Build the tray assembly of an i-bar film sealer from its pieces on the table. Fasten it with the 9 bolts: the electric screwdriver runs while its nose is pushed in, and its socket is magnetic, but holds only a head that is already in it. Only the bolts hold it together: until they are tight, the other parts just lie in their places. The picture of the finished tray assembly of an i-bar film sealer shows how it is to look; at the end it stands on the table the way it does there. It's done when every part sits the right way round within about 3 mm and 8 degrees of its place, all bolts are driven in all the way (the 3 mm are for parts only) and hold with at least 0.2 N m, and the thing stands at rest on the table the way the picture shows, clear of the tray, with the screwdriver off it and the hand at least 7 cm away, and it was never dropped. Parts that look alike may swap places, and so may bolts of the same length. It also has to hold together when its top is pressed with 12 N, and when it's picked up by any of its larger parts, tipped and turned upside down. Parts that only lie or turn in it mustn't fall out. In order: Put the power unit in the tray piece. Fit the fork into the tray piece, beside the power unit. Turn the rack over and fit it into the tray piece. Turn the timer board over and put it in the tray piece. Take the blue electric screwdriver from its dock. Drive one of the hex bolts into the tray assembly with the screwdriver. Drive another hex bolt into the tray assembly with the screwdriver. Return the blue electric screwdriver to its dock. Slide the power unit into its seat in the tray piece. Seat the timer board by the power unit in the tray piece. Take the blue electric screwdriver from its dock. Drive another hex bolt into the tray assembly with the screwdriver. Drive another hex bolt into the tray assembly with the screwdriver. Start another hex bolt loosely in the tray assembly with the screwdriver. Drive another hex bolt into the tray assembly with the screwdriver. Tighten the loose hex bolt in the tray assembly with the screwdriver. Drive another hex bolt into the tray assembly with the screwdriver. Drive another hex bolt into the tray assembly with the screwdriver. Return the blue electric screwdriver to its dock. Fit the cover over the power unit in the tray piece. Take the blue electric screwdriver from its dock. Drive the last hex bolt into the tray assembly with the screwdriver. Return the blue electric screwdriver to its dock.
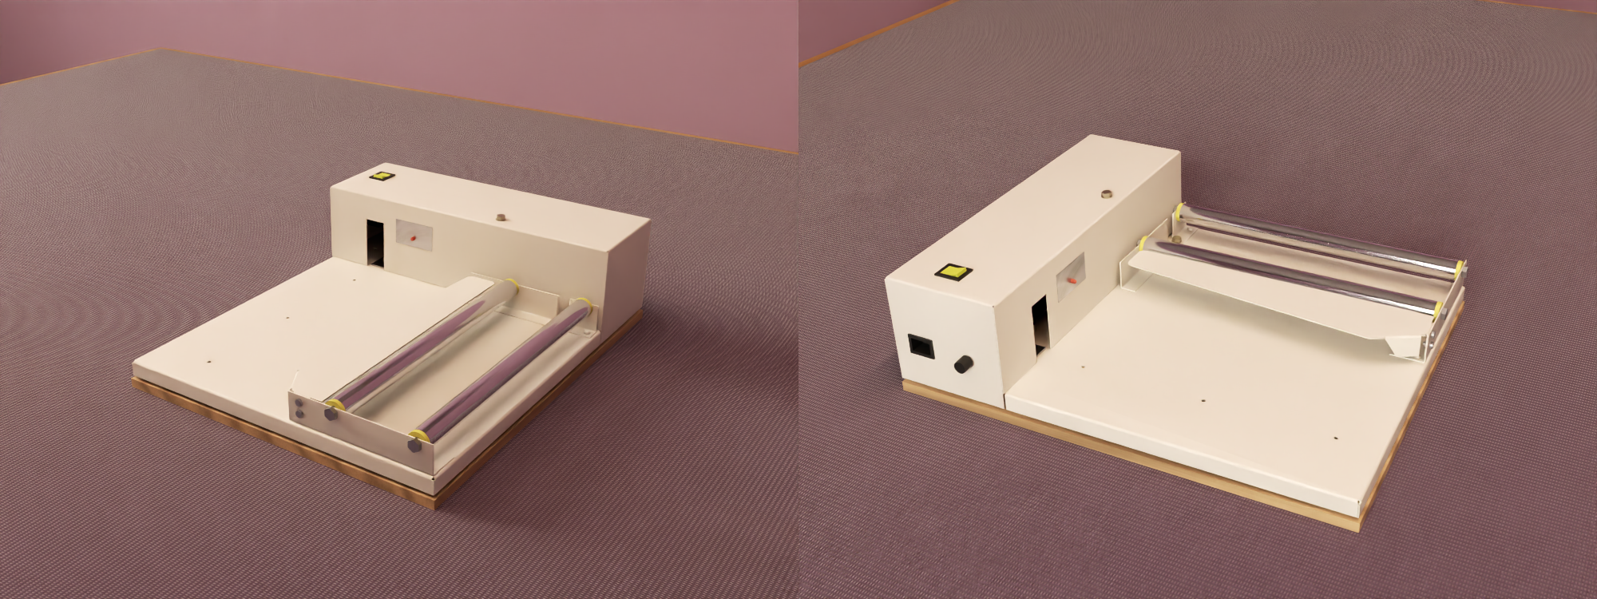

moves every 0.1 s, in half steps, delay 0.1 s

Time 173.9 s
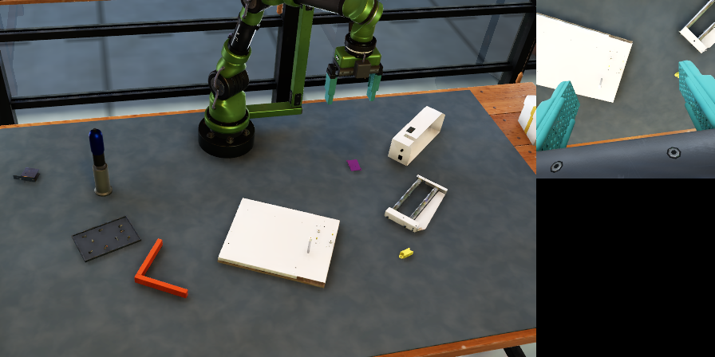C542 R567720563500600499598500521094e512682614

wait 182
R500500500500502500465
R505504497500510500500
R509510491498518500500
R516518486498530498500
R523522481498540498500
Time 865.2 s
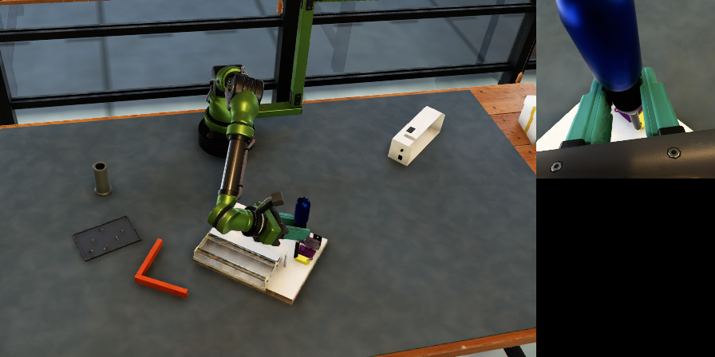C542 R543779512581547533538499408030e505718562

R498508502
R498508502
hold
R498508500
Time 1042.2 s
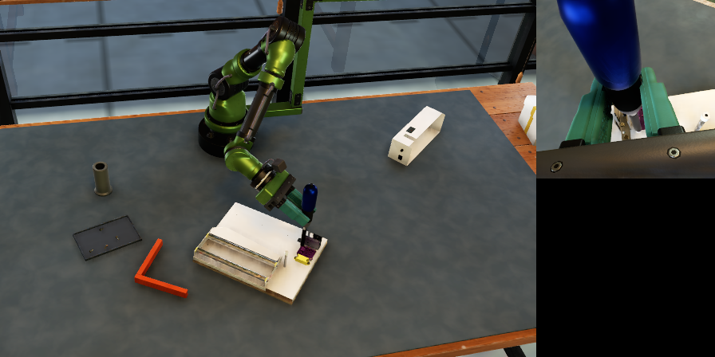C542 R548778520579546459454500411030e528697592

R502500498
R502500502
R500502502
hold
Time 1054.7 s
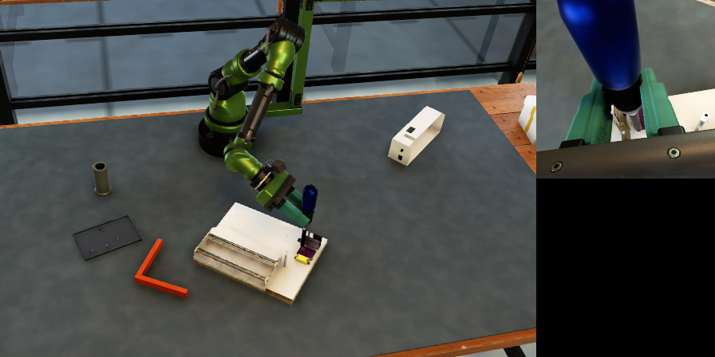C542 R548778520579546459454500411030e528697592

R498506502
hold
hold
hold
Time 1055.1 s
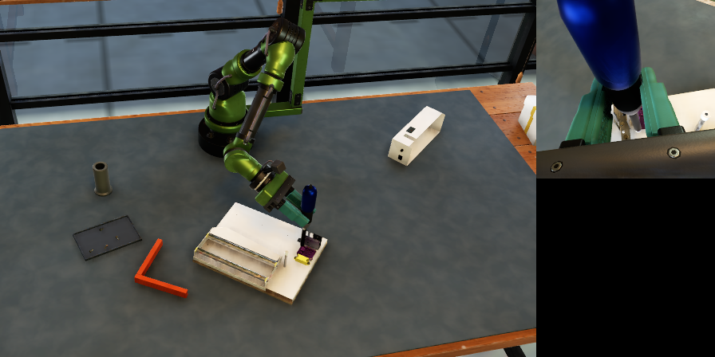C542 R548778520579545459454500411030e528697592

hold
hold
hold
R500504500
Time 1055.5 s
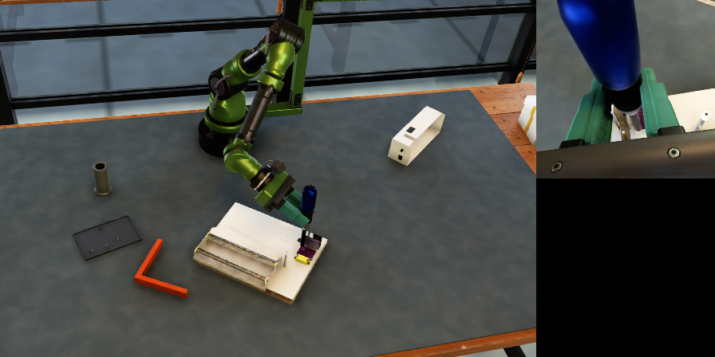C542 R548778520579545459454500411030e528697591

R500500500
R500496498
R500492498
R500488498
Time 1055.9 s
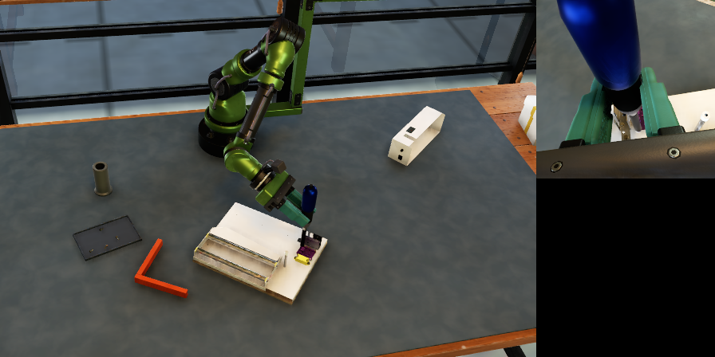C542 R548778520579546459454500411030e528697592

R500484500e503496508
R500486500
R500488500
R500486498
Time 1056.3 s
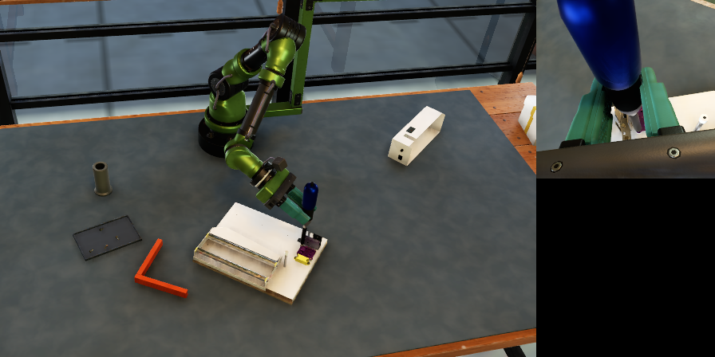C542 R548775520579546459454500411030e528696594

R497486495
R495486493
R493486489
R493490489
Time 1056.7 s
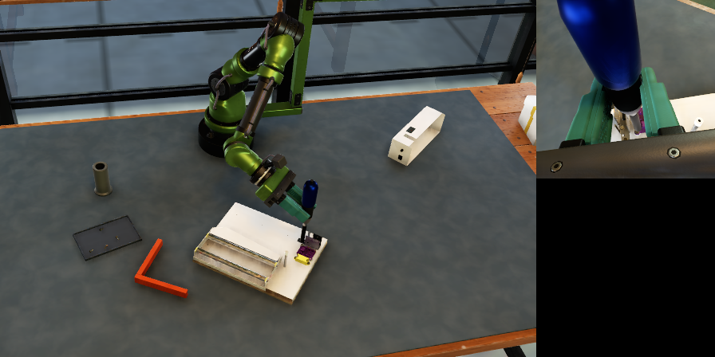C542 R547773519579546459454500411030e527695594

R493494491
hold
R498498498
hold
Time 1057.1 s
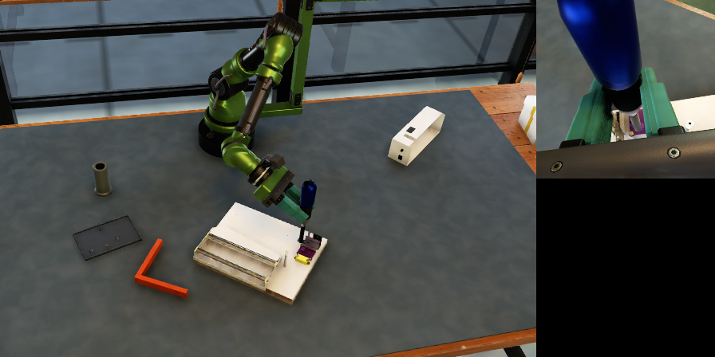C542 R546772517579546459454500411030e527695594

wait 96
R496496501
R492488501
R480480501
R465474503
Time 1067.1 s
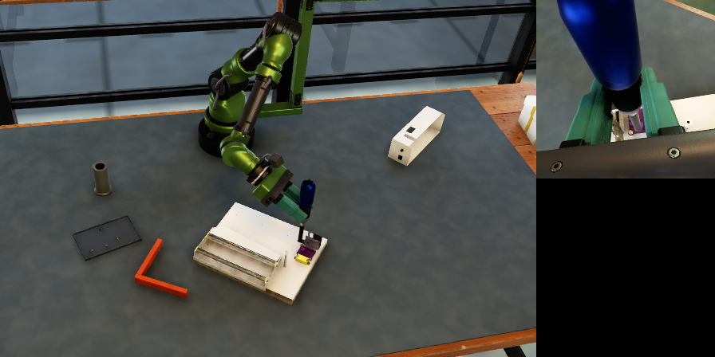C542 R545770517579546459454500411030e525694594

R447472503
R427474502500502500500
R411476501500504500500
R407480503
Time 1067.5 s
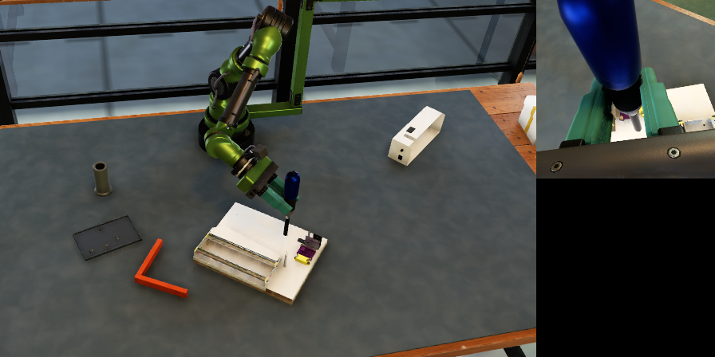C542 R531765518578546458453500412030e517691594

R407486503500502500500e465502479
R407490501500504500500
R408492497
R406494497500502500500
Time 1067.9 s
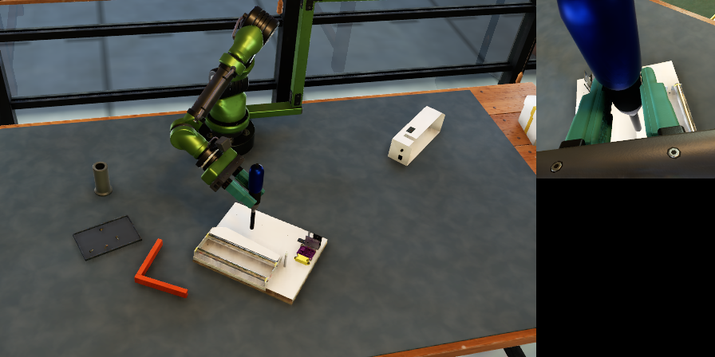C542 R510762518577546456450500413030e508691589

R406494497500504500500
R406496497
R406500497500504500500
R406504497
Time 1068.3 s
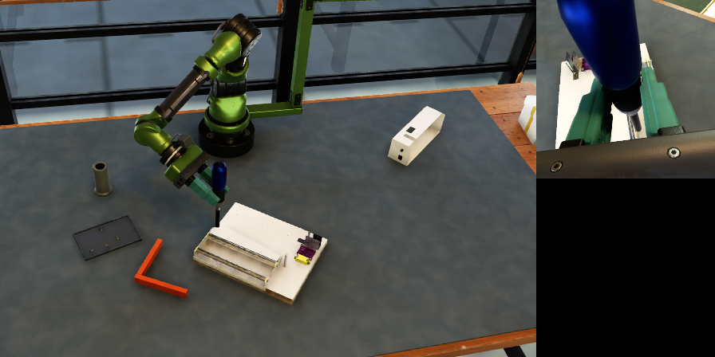C542 R489761517576546455449500414030e497695582

R405508499500504500500
R405508499
R408508497500504500500e441534473
R408510497
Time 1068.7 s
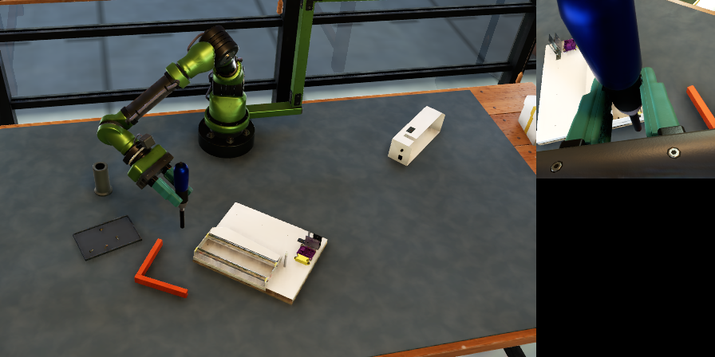C542 R468763516575547453447500415030e483701576

R406512495498504500500
R406516493
R406520495
R406522495500504500500
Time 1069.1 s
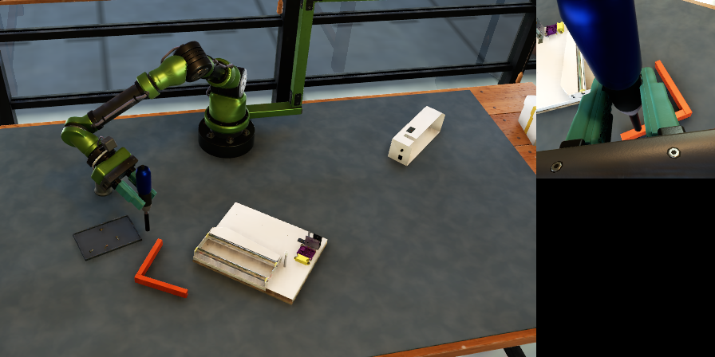C542 R447766515574546452445500416030e467711573

R412524496
R422526497
R434526497498504500500
R452528497
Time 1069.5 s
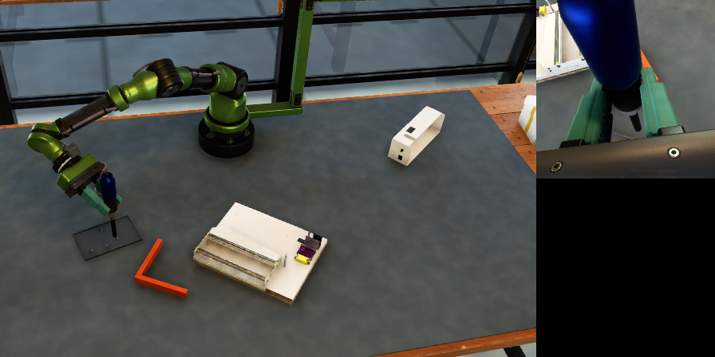C542 R428772514574546451444500417030e452723573

R472528498
R488524498
R496516497
R498506498
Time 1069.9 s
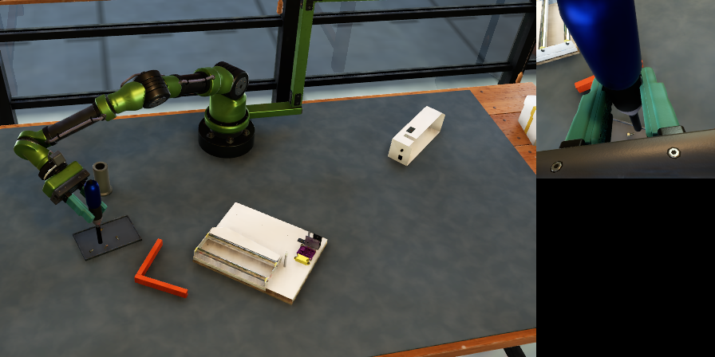C542 R423777514573546449443500418030e448728573

hold
hold
hold
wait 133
R502500502
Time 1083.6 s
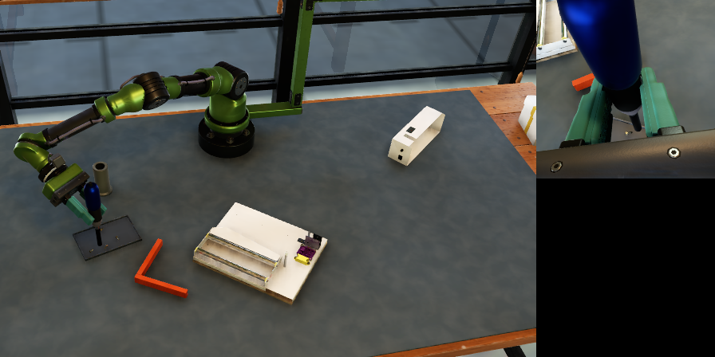C542 R423778514573546449443500418030e448728573

R505506507
R510512512
R512516514e513496492
R510516514502500500500
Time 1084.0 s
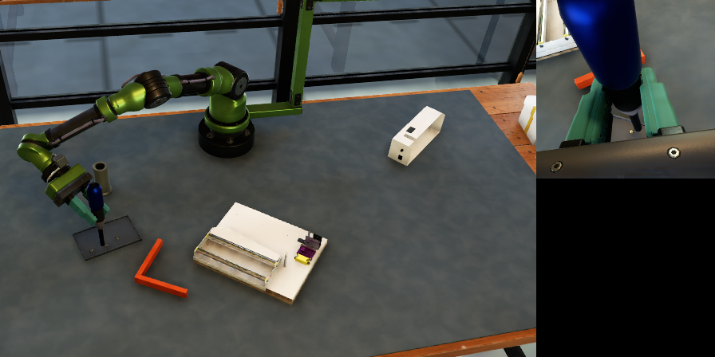C542 R425780516573546449443499418030e450727572

R509514509
R505508505
R502506502
R500504502
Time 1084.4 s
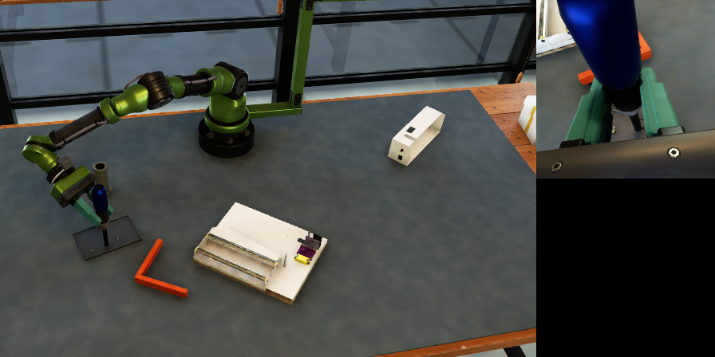C542 R426783517573546450443500418030e451727572

R498504502
R498504502500502500500
R493504503500506500500
R489504507500510502500
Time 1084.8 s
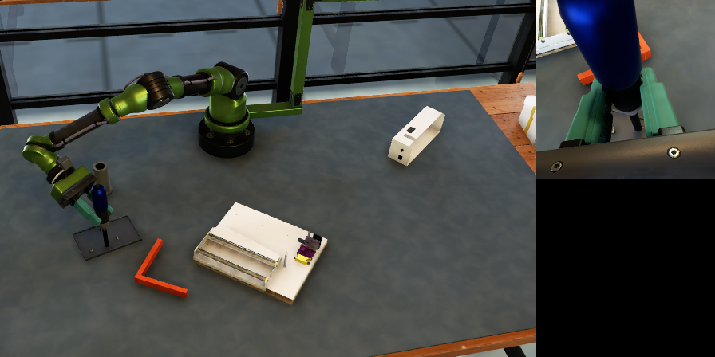C542 R425783518572545448441500419030e451727572

R485504508502516502500
R482504510502524500500
R480504509502530500500
R479504509502534502500
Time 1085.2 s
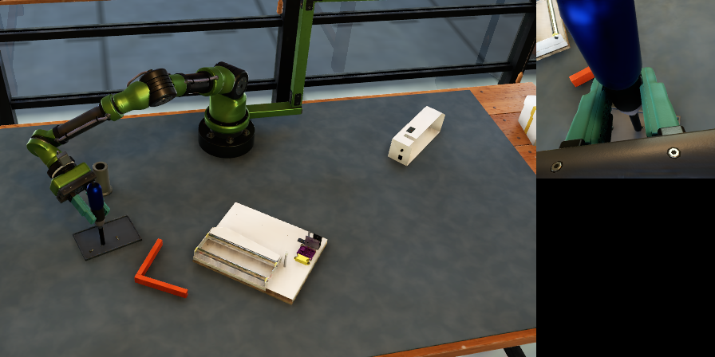C542 R422783519562545436428500430030e454724571

R479504509504536503500
R479504509504538501500
R479504509502538500500
R478504511502538502500
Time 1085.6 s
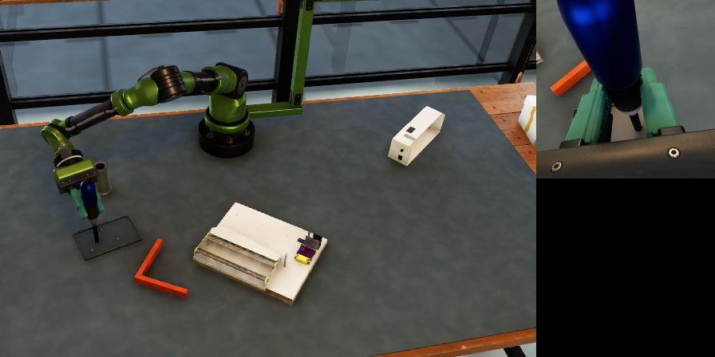C542 R417783521542545422412500452030e461720569

R476504511502538502500
R476504511502538500500e539500483
R476502511502538500500
R476504511504536501500
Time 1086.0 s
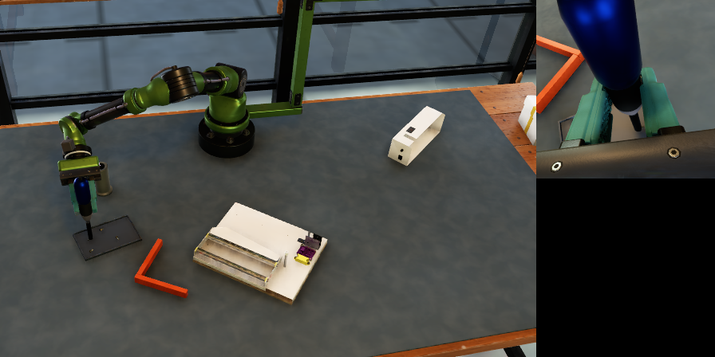C542 R412783523519545413402500479030e469719566

R476504511502536500500
R476504511502532500500
R478504511502522500500
R482504512502512500500
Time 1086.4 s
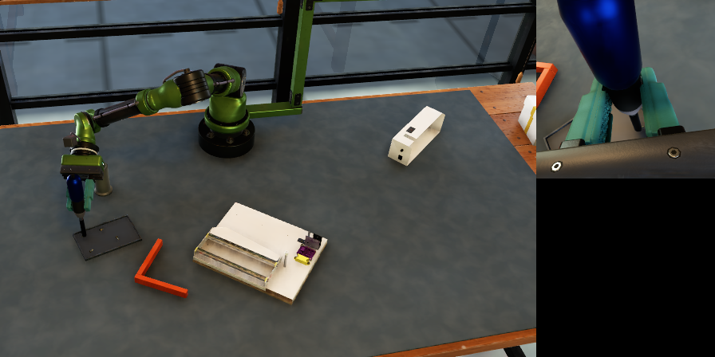C542 R408783525499546411400501501030e475719564

R486504510502506500500
R491502507502504502500
R495496503
R498492502
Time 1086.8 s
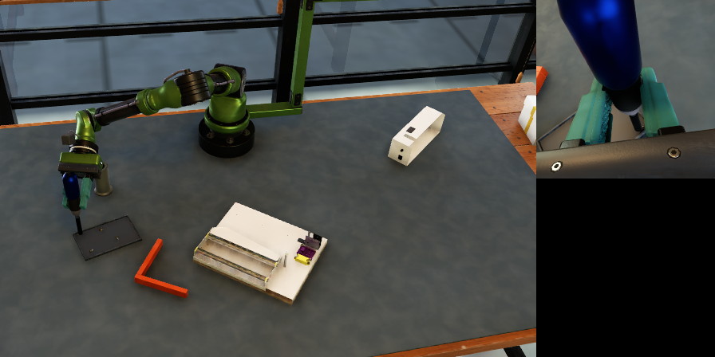C542 R406783526496546411400500504030e475718564

R499488496
R499490492
R498498488
R498506488
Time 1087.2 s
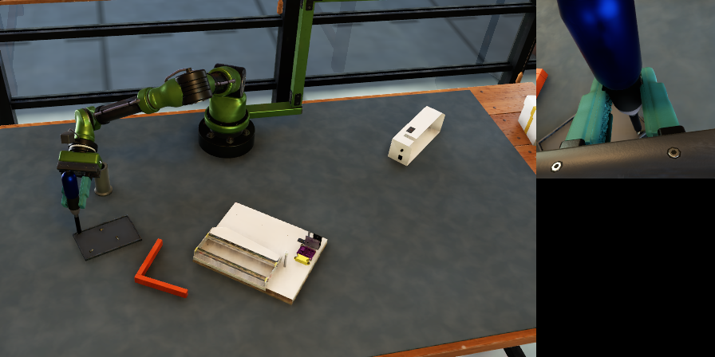C542 R405781524496547412400500504030e475718564

R499514492
R498514500e497516493
R495508505
R495502509
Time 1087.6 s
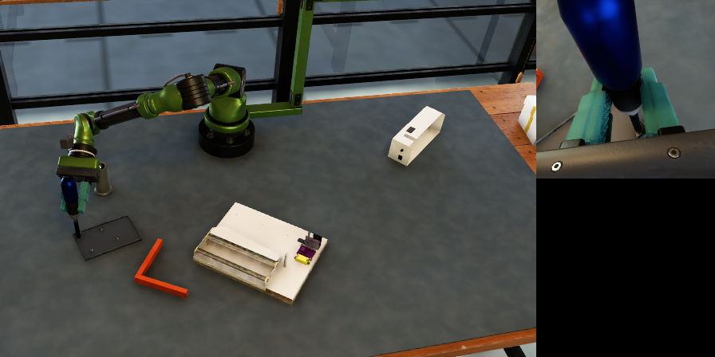C542 R405784524496546411400500504030e474721563

R499502508
R503500505
R504500499
R505496493
